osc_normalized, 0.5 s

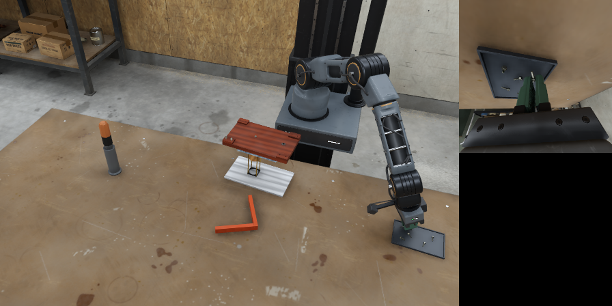R 467 393 28, -13 31 -94, -92 -38 0, 6. Base. Camera 1387 123 979, -72 -24 -65, -32 95 0

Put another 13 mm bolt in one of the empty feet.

[0.072, -0.245, 0.237, 0.110, 0.024, -0.076, 1.00, 0.000, 0.000, 0.000]
